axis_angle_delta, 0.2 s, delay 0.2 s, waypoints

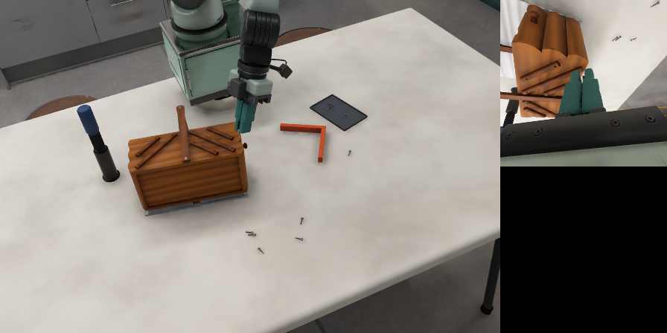R 434 -77 214, 17 -33 -93, 95 32 6, 6. Camera 1240 -337 920, -67 22 -70, 39 92 -8

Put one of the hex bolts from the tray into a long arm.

position: -0.1 -2.0 -1.5; rotation: -0.90 -0.29 -0.31 4.8; gripper: 0.0
